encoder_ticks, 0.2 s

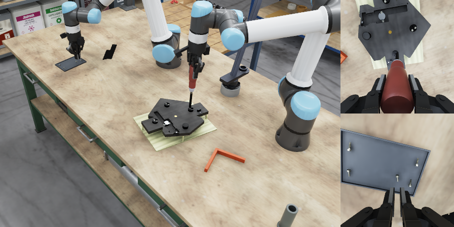R joints -52 17 117 132 90 -161, 475 -728 55, -1 2 -100, -95 -32 0, 8. L joints 41 -4 106 104 91 19, 320 18 267, 3 -2 -100, -37 -93 0, 36. Camera 1241 849 1063, -53 -55 -64, -74 67 4
1459,2239,3381,3555,3069,222,8,2517,2003,3257,3231,3079,2267,36

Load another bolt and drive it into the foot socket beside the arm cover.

1459,2240,3382,3555,3069,219,9,2517,2003,3255,3228,3079,2267,27
